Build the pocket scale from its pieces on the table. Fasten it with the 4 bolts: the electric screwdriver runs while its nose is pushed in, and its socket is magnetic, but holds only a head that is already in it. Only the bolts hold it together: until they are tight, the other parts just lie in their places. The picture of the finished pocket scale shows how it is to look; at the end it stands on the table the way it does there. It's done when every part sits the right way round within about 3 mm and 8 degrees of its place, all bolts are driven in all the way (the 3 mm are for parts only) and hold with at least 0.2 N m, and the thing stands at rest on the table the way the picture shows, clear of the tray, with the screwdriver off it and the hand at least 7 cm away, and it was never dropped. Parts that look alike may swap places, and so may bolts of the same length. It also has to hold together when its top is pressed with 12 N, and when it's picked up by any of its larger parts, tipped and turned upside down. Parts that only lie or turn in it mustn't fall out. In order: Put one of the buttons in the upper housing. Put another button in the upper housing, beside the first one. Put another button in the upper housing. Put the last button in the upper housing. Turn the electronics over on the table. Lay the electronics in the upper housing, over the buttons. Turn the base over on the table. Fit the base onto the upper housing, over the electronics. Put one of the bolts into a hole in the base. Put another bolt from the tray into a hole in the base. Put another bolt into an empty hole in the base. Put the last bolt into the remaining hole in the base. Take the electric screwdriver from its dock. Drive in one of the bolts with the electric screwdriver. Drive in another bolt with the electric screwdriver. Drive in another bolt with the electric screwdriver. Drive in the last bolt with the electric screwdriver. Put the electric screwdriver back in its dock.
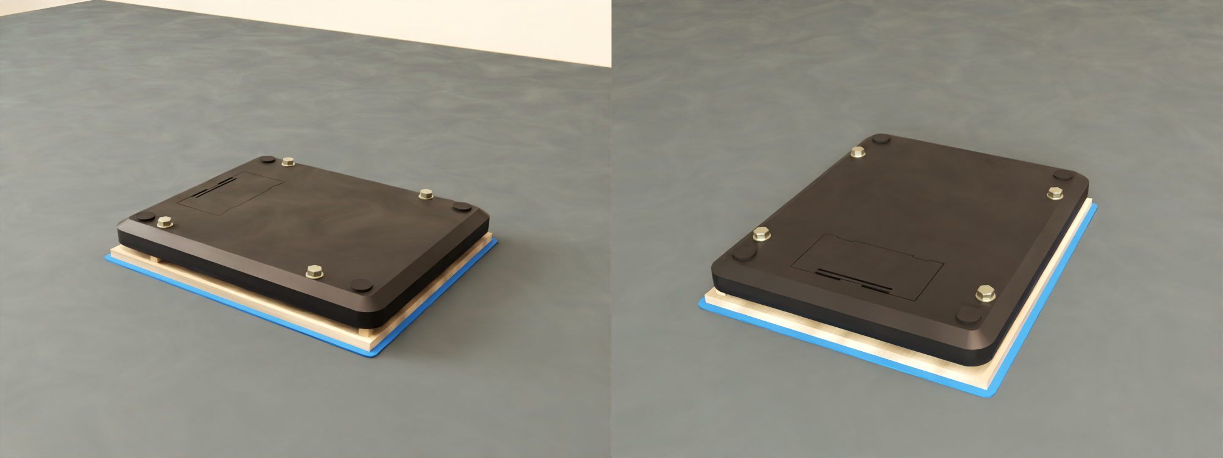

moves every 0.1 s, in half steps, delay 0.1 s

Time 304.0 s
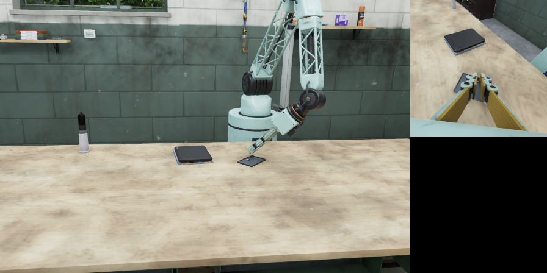C517 R556629635440573532551504586008e598457651

R489494501489532481500
R488496499489532481500
R489498501489530481500
R487498501489530481500
R489498501489530481500
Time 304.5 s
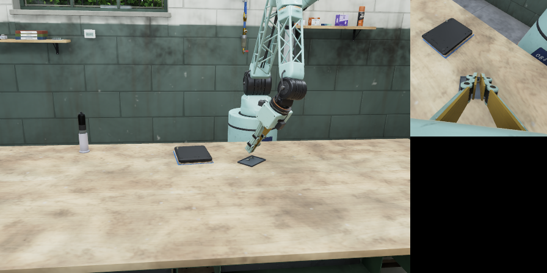C517 R553628635464585538574501568008e581451656

R489496501489530481500
R487496501487532482500
R487496501487532482500
R487496500487530482500
R486496498485530483500
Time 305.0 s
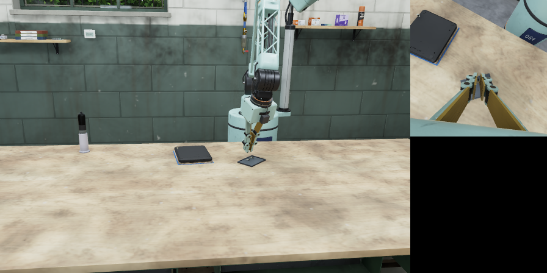C517 R550628636490593535590493543008e565445663

R486496498485532483500
R487494500486532484500
R487496500486532484500
R487496500485532487500
R484496499483532488500
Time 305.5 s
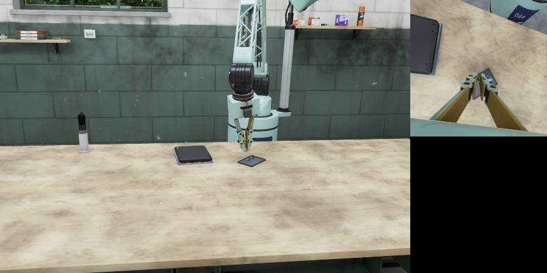C517 R547626635513597522597483517008e551441671

R484496499484532490500
R484496499485532492500
R483496497484532494500
R482494500483532497500
R478494499484534499500
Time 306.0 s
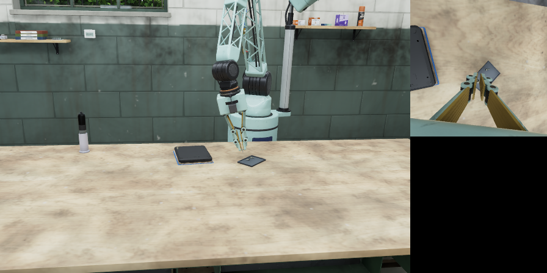C517 R542626635525597501596475489008e541437681

R475496499486534502500
R471496498487534506500
R469496499489534510500
R466498503493534514500
R468500502497532517500
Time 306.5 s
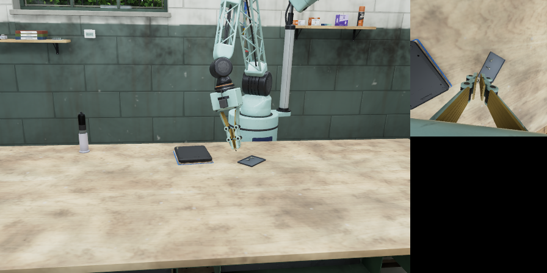C517 R535624634520596481589474462008e539433689

R469500504500532518500
R466500503500534520500
R466500503500532520500
R471500500500530518500
R474500501501528515500
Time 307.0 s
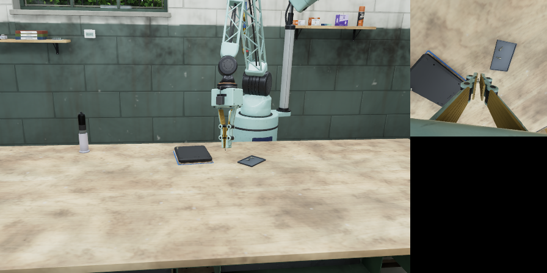C517 R525624635499597476576485436008e544431692

R478500499500524513500
R479498499497520512500
R480500500497520512500
R475500499496524515500
R470500497496530515500
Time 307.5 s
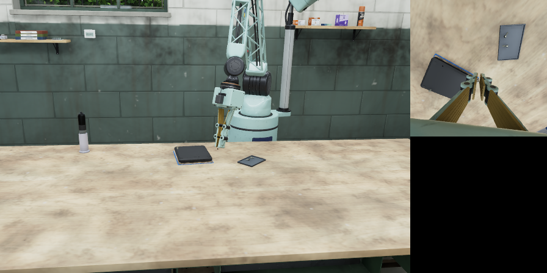C517 R519624635483596478560492421008e547431690

R471508500499530516500
R474512501499526516500
R480516500498518514500
R489518501500512509500
R497518499500506504500
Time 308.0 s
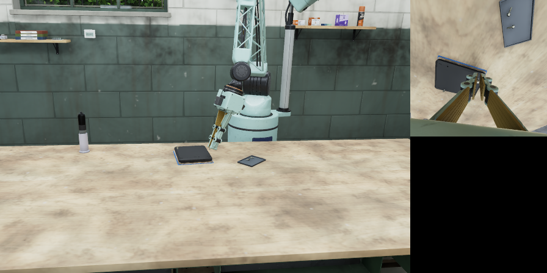C517 R511626635466592481540496408008e550434682

R498516501
R500508500
R499502498500500500500
R500500500
hold
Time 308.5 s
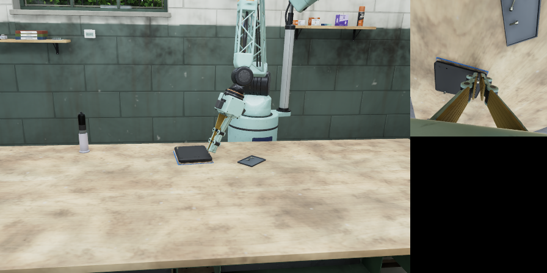C517 R511629635463591482538497407008e550437678

hold
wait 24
R500502500
R501506502
R502510504
R501508502
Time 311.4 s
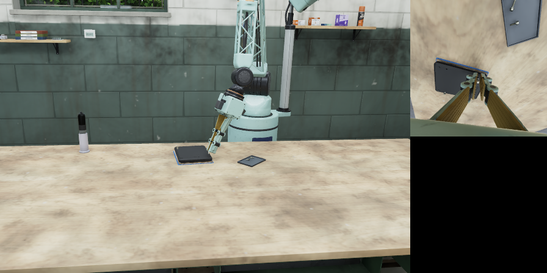C517 R511630636463591482538497407008e550438677

R501506502
R498504501
R497504499
R497504499
R499504498
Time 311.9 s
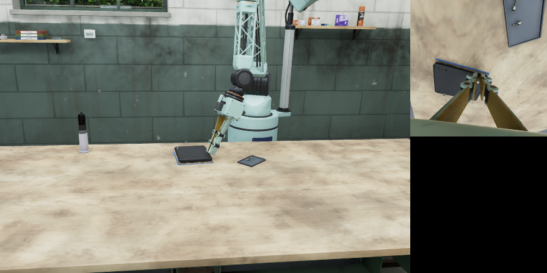C517 R510632636463591482537497407008e549439675

R500504500
R500504500
R500504500
R501504502
hold
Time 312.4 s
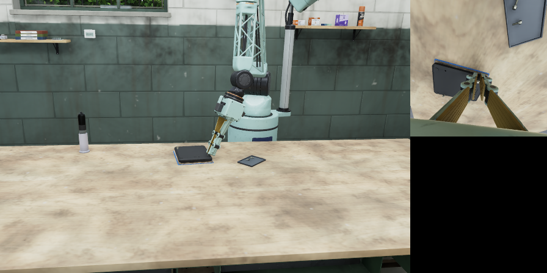C517 R510633636463591482537497407008e549440674

R500500500
hold
hold
hold
hold
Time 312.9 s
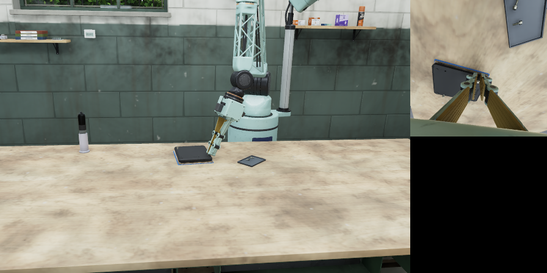C517 R510633636463591482537497407008e549440674

hold
hold
hold
hold
R500502500500500500514
R500502500500500500508
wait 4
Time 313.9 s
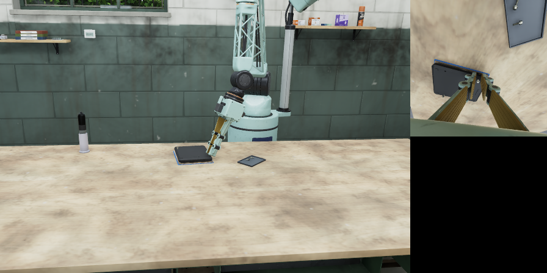C517 R510633636463591482538497407016e549440674

hold
R500496500
R501492502
R504482503
R505472502
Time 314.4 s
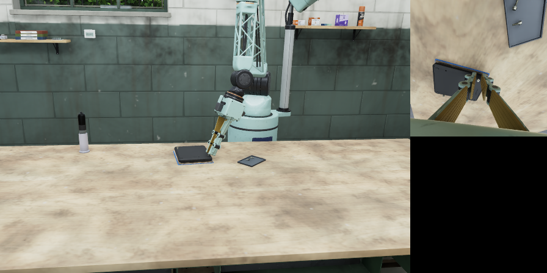C517 R510632636463591482538497407016e549439675

R505464502
R505466502
R505472502
R504480503
R501490502
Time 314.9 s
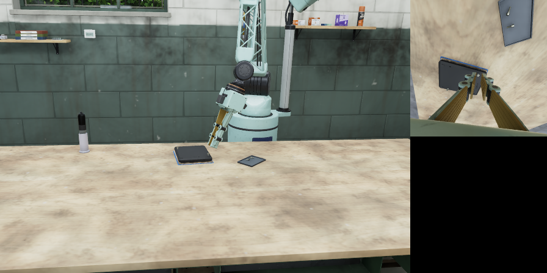C517 R512623637463591482538497407016e553433684

hold
hold
hold
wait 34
R502498499499498498500
R506496499498496496500
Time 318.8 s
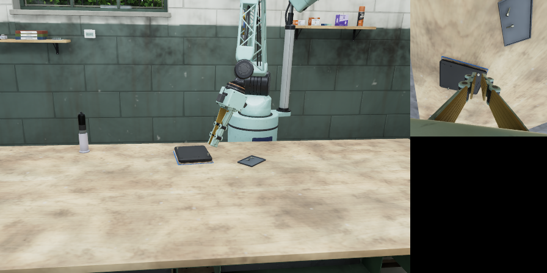C517 R512622637463591482538497407016e553432686

R513492499498492492540
R520488495499486487540
R524486495498480481540
R529484495496474478540
R531482496497470475540
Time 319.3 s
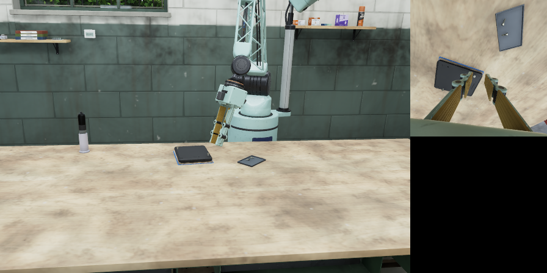C517 R516620636474594478547492412047e552429692

R533482495497470475528
R532484494495470476500
R532488492494470474500
R532490489494470474500
R532494489496470473500
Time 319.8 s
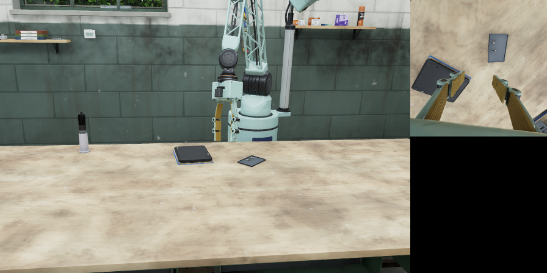C517 R525616634501596471566478428090e546426701

R532498492501470475500
R531500494507468477500
R530502497509468481500
R527504501512468483500
R524506500516468488500
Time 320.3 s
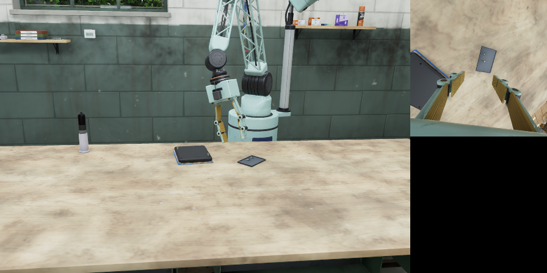C517 R534615633527594478578465449090e538430697

R520506500518468491500
R518508500518468496500
R518508500519466498500
R520508500520466500500
R515508499520468504500
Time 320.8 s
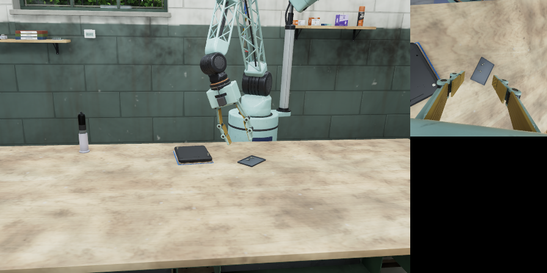C517 R540616633535593503589467469090e537436684

R515510499519470507500
R514510498519470507500
R514510498519468509500
R514510498518468509500
R515512499519470511500
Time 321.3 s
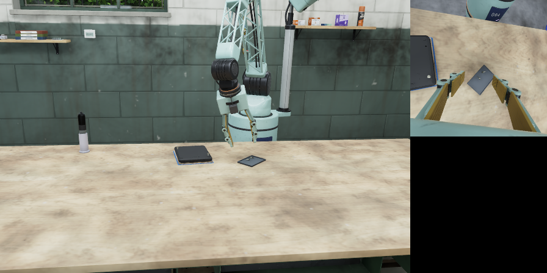C517 R543619633525592529597476492090e544443671

R513512500519470513500
R514512498519470513500
R513510499518470514500
R511510499518470514500
R511510499518470516500
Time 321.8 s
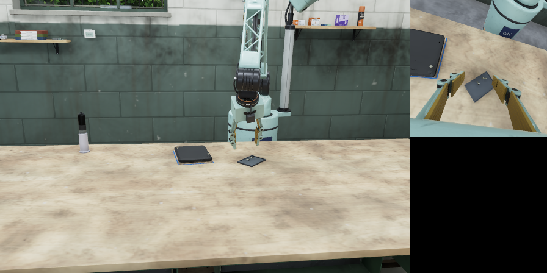C517 R547622632504587549598486517090e556451657

R513512499518470516500
R512512497517470516500
R510510498517470516500
R511510499517470518500
R510510498517470518500
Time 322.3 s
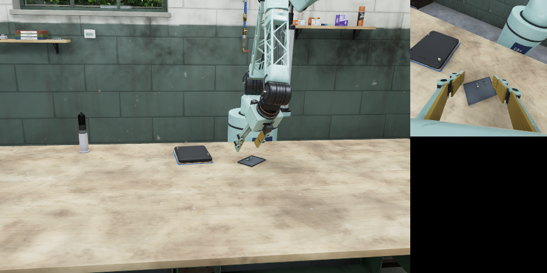C517 R550624632477577560590494542090e572460645

R510510498517470518500
R508510498517472516500
R509508500514476516500
R506506499510482513500
R504504500506488508500
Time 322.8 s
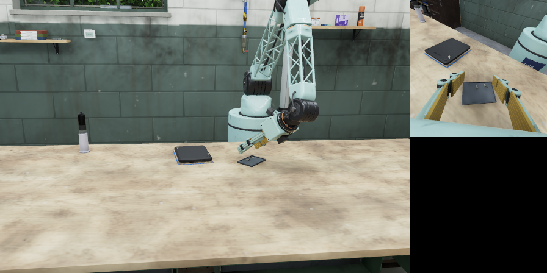C517 R552627631450562561577499564090e589471636

R502502499504494505500
R500500500501498502500
hold
hold
hold
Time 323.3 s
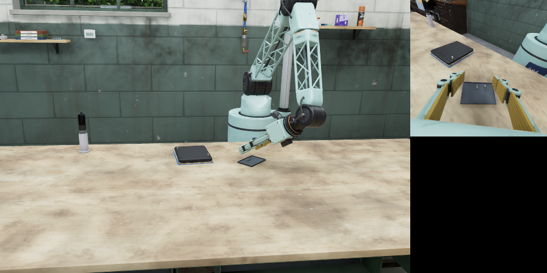C517 R553627631444557560573500568090e593474634

hold
hold
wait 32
R500500500500500500460
R500502500500498500460
R501506502500498500460
